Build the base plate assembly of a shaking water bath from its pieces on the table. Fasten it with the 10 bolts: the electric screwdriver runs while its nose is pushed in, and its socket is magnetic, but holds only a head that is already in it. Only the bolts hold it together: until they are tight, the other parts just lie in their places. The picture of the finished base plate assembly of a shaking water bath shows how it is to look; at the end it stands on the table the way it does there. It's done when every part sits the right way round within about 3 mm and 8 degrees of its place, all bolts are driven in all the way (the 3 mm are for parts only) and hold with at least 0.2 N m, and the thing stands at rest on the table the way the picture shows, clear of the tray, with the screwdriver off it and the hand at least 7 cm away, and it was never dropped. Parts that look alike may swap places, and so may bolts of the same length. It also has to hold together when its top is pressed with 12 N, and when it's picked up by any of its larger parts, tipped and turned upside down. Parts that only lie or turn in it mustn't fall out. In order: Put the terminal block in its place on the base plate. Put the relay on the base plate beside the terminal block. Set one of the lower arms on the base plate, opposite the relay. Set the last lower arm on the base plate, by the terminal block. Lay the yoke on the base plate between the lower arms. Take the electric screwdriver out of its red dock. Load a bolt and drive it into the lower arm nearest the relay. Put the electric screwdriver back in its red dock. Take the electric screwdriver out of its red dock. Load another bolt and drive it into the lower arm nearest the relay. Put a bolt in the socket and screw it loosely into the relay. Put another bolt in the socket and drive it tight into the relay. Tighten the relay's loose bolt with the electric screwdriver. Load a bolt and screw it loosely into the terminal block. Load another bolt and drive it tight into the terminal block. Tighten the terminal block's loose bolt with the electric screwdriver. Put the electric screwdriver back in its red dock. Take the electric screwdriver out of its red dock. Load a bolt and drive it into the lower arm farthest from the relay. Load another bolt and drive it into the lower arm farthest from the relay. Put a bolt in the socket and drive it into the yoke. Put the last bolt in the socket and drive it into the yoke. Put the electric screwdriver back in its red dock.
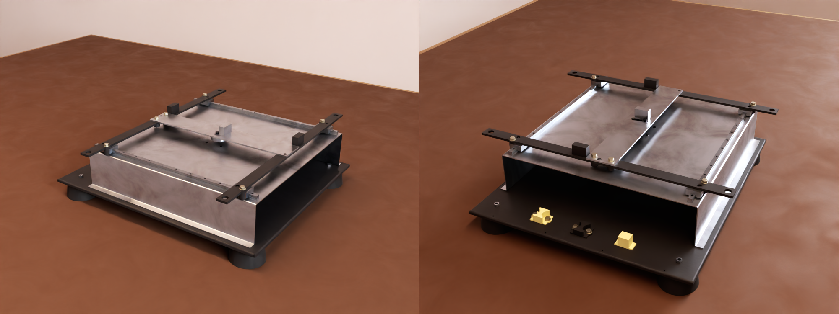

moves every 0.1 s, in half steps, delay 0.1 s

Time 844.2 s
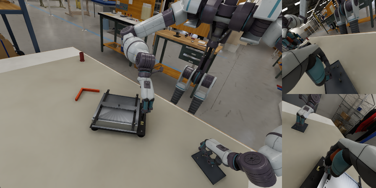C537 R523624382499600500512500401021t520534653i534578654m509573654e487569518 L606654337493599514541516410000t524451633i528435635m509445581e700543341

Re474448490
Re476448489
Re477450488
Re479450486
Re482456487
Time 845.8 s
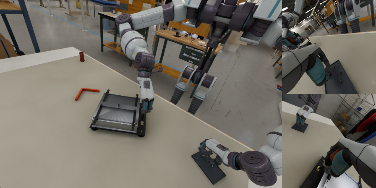C537 R523624382499600500513500401021t520534653i534578654m509573654e478550513 L605653337492599512543515411000t524451633i528435636m509445581e701542341

L502482506476476509500
Rt505524493 L502480506478476510500
L499480506476476512500
L498482507476474512500
L498480510476474512500e542466510
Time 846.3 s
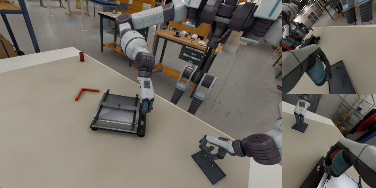C537 R523624382499600500513500401021t521534653i534578654m509573654e478550513 L605649337484598489560501420000t524451633i528435636m509445581e716534344

L498480510476476512500
L496480508476476512500
L498486507481480508500
L496488508485484507500
L498490507485486507500
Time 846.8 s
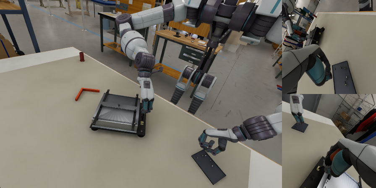C537 R523624383499600500513500401021t521534653i534578654m509573654e478550513 L604644338481592465577492437000t524451633i528435636m509445581e724526345

R505494496500498500500 L498490507485486507500
R513490494500496500500 L498488504483484508500
R519486492500492500500 L498486504483482508500
R530480486500488500500 L498486504481480508500
R541470477500484500500 L497484503476478509500
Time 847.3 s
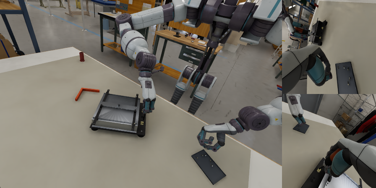C537 R525623382499600500515500401021t521534653i534578654m509573654e478550512 L603641339481585451585489448000t524451633i528435636m509445581e731533351

R555460469500478500500e500482449 L497484503475476510500
R564452461500472500500 L495482504475476510500
R571448458500468500500 L494484505475476510500
R573450460502468499500 L494488505473474511500
R574448461500470500500 L493486503473474511500
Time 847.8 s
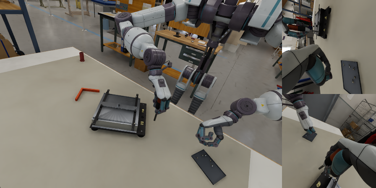C537 R541612373499600499538500407021t521534653i534578654m509573654e479546497 L602636339488571430595489472000t524451633i528435636m509445581e736546358

R574444458500470500500e511476422 L494484505473474508500
R575448460502468499500 L495484507473474508500
R573452460500468500500 L495486507473474508500
R573452460500470500500 L494486502473474508500
R575448460500470500500 L494486505473474508500
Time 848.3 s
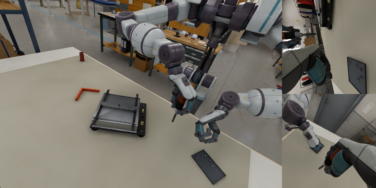C537 R559600363499600500561500421021t521534653i534578654m509573654e483541476 L601631340499554416600494495000t524451633i528435636m509445581e731560362

R575446460500468500500e534476418 L494486505473474508500
R577446461502468499500 L494486505473474508500
R577446461500470497500 L494488505473474508500
R575450460499470498500 L494490505475474507500
R571450458500470500500e551476420 L493488503475474507500
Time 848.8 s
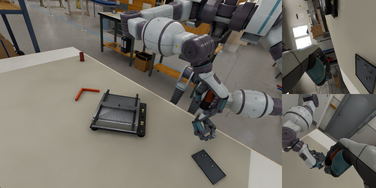C537 R582585350499600499583500445021t521534653i534578654m509573654e493536454 L599625340517533407597508521000t524451633i528436636m509445581e722576367

R570454459500470500500 L491486502475474507500t500496498
R553482467500478500500 L494490502478476508500
R533520481500488500500 L495494504481480505500e456532512
R512534493500494500500 L495496504488488502500
R503530500 Lt501496498i501503499
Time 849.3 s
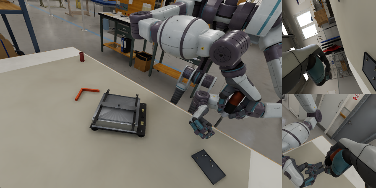C537 R598579341499600499594500465021t521534653i534578654m509573654e506534437 L599621341536516408590521538000t524451633i528435636m509445581e710588372

R500518503 L500500500499498498500
R500506503
R500498500 Li500502499
hold
hold
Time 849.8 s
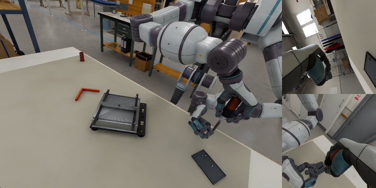C537 R598584341499600499594500466021t521534653i534578654m509573654e506536437 L598621341538514408589522540000t524450633i528436636m509445581e708589372

hold
hold
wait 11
R500500500
R500508500
R500518497
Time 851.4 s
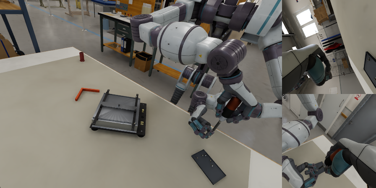C537 R598584341499600499594500466021t521534653i534578654m509573654e506537437 L598621341538514408589522540000t524450633i528436636m509445581e708589372

R500526497
R500528497e502510499
R502522499
R500512500
R500504500
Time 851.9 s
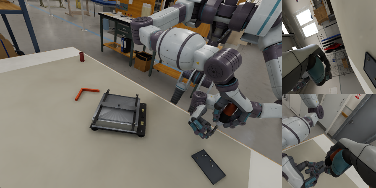C537 R598591340500600499594500466021t521534653i534578654m509573654e507540437 L598621341538514408589522540000t524450633i528436636m509445581e708589372

R498502501
R498504501
hold
R500502500
hold
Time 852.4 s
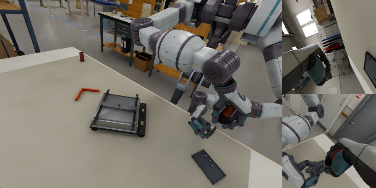C537 R598592340499600499594500466021t521534653i534578654m509573654e507541437 L598621341538514408589522540000t524450633i528436636m509445581e708589372

R501502502
hold
R500500500
hold
hold
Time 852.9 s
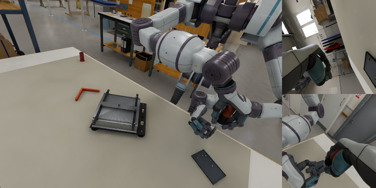C537 R598593340499600499594500466021t521534653i534578654m509573654e507541437 L598621341538514408589522540000t524450633i528436636m509445581e708589372

hold
Rt504524493
hold
R500500500
hold
R500500500
hold
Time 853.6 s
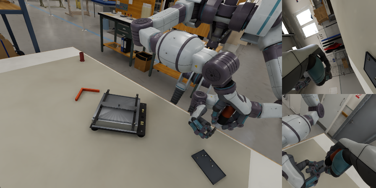C537 R598594340499600499594500466021t520534653i534578654m509573654e508541437 L598621341538514408589522540000t524450633i528436636m509445581e708589372

Rt505524493
hold
hold
hold
R502500499
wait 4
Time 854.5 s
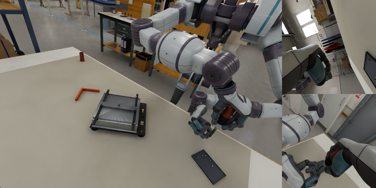C537 R598594340499600499594500466021t520534653i534578654m509573654e508542437 L598621341538514408589522540000t524450633i528436636m509445581e708589372

hold
hold
R500500500
hold
R500500500
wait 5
R500500500500502500500
R498500501500510500500
R498498501500520500500
R498498501500524500500
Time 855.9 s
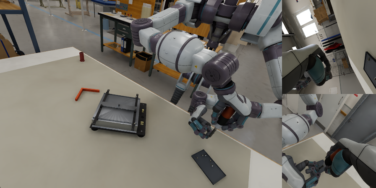C537 R598594340499600499592500461021t520534653i534578654m509573654e507542438 L598621341538514408589522540000t524450633i528436636m509445581e708589372

R501498502498524501500
R501496502498524501500
R498498501500524500500
R498498501499524498500t506524493
R498498501499524498500
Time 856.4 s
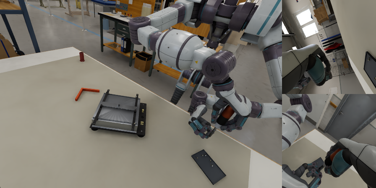C537 R598594340499600500580501441021t520534653i534578654m509573654e504541440 L598621341538514408589522540000t524450633i528436636m509445581e708589372

R498498501500524500500
R498498501500524500500t505524493
R500498500498524501500
R500500500498524501500
R500498500500524500500
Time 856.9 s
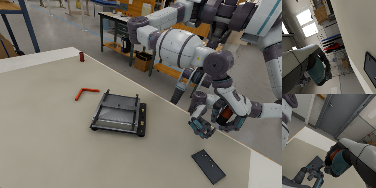C537 R598594340499600500565500424021t521534653i534578654m509573654e503541443 L598621341538514408589522540000t524450633i528436636m509445581e708589372

R498498501500524500500
R498498501500524500500
R500500503500524500500
R501500502498524501500
R501498502498522501500
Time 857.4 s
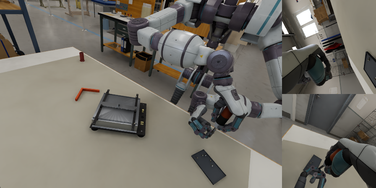C537 R597595340499600500545501411021t521534653i534578654m509573654e503543443 L598621341538514408589522540000t524450633i528436636m509445581e708589372

hold
R500498500500504500500
hold
hold
Re542612523
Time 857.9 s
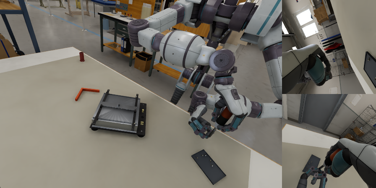C537 R597594340499600500538500407021t521534653i534578654m509573654e503544443 L598621341538514408589522540000t524450633i528436636m509445581e708589372

R500498500500504500500
R497504503500514500500
R498496501498520501500
R498498501500524500500
R500502503500524500500
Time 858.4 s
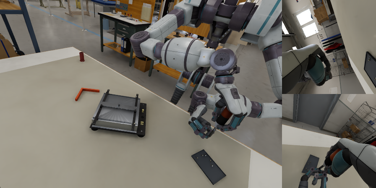C537 R597594340499600500527500404021t521534653i534578654m509573654e509559446 L598621341538514408589522540000t524450633i528436636m509445581e708589372

R501500502501524502500
R501498502501524502500
R501498502498524501500
R501498502498524501500
R501498502501524502500
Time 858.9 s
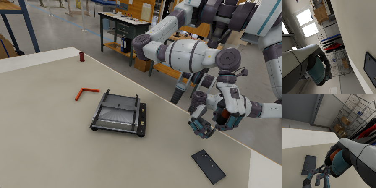C537 R597594341499600500504500400021t521534653i534578654m509573654e513563445 L598621341538514408589522540000t524450633i528436636m509445581e708589372

R500498500501524502500
R500498500500524500500
R501500502500524500500
R500498503498524501500
R501498502498524501500
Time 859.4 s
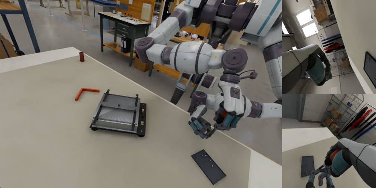C537 R597595341500600501481501402021t521534653i534578654m509573654e517566443 L598621341538514408589522540000t524450633i528436636m509445581e708589372

R501498502501524502500
R500498500501524502500
R500498500500524500500
R501500502500520500500
hold
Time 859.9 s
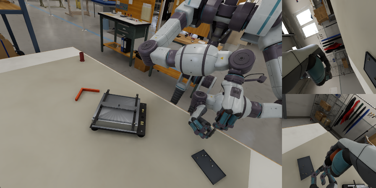C537 R597594341500600501459501409021t521534653i534578654m509573654e523568440 L598621341538514408589522540000t524450633i528436636m509445581e708589372

R500498500
hold
R500498500500502500500
hold
hold
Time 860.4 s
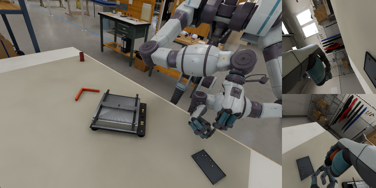C537 R597594341500600501456501410021t521534653i534578654m509573654e524569439 L598621341538514408589522540000t524450633i528436636m509445581e708589372

Re569596529
Lt501497498i500501499
Lt500499500i500501500
Lt500501500i500499500
hold
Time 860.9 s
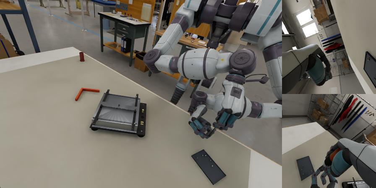C537 R597594341500600501457501410021t521534653i534578654m509573654e533581442 L598621341538514408589522540000t524451633i528435636m509445581e708589372

Lt500502500i500499500
Lt500502500i500499500
Lt500505500i499495500
Rt504524493 Lt500507500i498489500m500501505
Lt500505500i499491499m500500507
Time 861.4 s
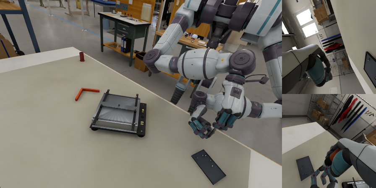C537 R597595341500600501456501410021t521534653i534578654m509573654e533581442 L598621341538514408589522540000t524454633i527432636m509445581e708589372

Lt500502500i499496500m500500508
Lm500500507
Li500501500m500501504
Lm500500503
hold
R500496500
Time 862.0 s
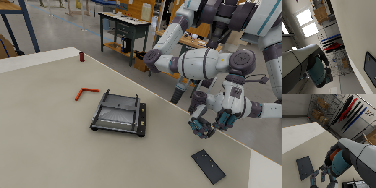C537 R597595341500600501456501410021t520534653i534578654m509573654e533581442 L598621341538514408589522540001t524458633i527425636m509446592e708589372

R500490500
R500480500 Lm500500501
R497468500
R497462500e492478483
R500462500e481462479
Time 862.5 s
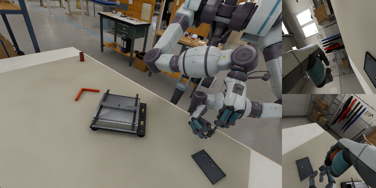C537 R597591341500600501456501410021t520534653i534578654m509573654e533580441 L598621341538514408589522540002t524458633i527425635m509446593e708589372

R500470500e477458480
R500482500
R500496500
hold
hold
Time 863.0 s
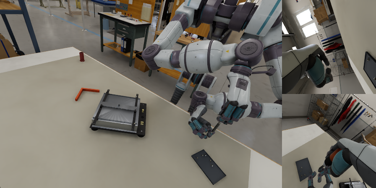C537 R597585341500600501456501410021t520534653i534578654m509573654e529573438 L598621341538514408589522540002t524458633i527425635m509446593e708589372

hold
hold
Rt505524494
hold
Rt505524493
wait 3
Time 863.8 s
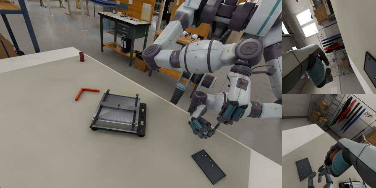C537 R597585341500600501456501410021t520534653i534578654m509573654e530573438 L598621341538514408589522540002t524458633i527425635m509446593e708589372

hold
hold
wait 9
R500492500e493488495 L500504500
R501478502t506523493e483466488 L500514500501500502500
R495462504500498500500e466444484 L501522502507498505500
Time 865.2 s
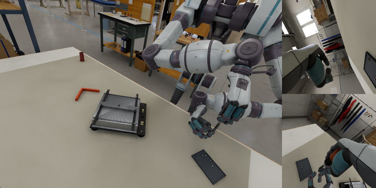C537 R597585341500600501456501410021t520534653i534578654m509573654e529572437 L598621341538514408589522540002t524458633i527425635m509446593e708589372

R483450511500494500500e446422490 L506520501516496510500
R463450524500488500500e422412509 L510518497525496516500
R440458543500480500500e406432542 L512512496529496517500
R421478558502474499500t504523493 L514516499532494518500
R415496563502472499500e411494597 L513516500531494519500
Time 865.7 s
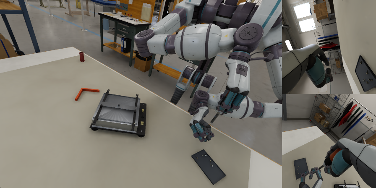C537 R589574346498600500465500406021t521534653i534578654m509573654e512554439 L600627340538533414585524547002t524458633i527425635m509446593e711589373

R414506562500472497500 L512512496531496519500
R415516558500472497500e432518614 L513514494531496519500
R416530555502472499500 L516518497529494517500
R417534554502474499500 L515514496529494517500
R416530552502474499500 L515512493531494519500
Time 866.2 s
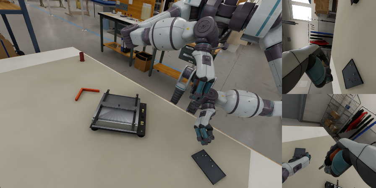C537 R567577362499600500491500400021t521534653i534578654m509573654e492556468 L604633340534563430579522558002t524458633i527425635m509446593e719586374

R417534554502474499500 L515516496531496519500e533470494
R419538555500474500500 L515516496531496519500
R420542554500474500500 L513516494531494519500
R423546551502476499500 L515520493531494519500
R426552549502476499500 L517520492529496517500
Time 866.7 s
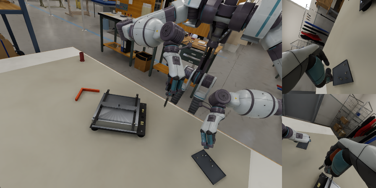C537 R545587377498600500515500401021t521534653i534578654m509573654e481554499 L607638340524585453572517567002t524458633i527425635m509446593e727579373

R431560548502478499500 L515518493531496519500
R435566544500480500500e492488576 L515516493531494519500
R445572537500484500500 L516518495531494519500
R460576524500488500500 L518520493531496519500
R477578513502492499500 L518520491529496517500
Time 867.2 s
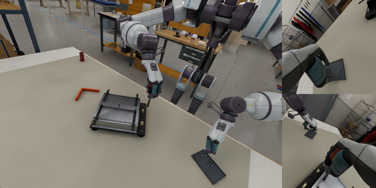C537 R527604389498600499535500406021t521534653i534578654m509573654e479552520 L610644339510597480566508575002t524458633i527425635m509446593e737570373

R490568503 L514516492524496514500
R497556500 L511510494516496510500
R500544500 L506504498508498507500
R501532502
R501518502
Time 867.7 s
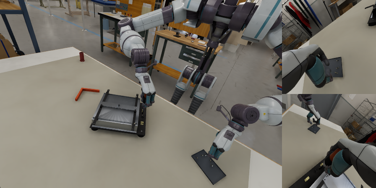C537 R523621391499600500538501408021t521534653i534578654m509573654e481558523 L613648338500600498563501578002t524458633i527425635m509446593e742564373

R501508502
L500502500
R500500500
hold
hold
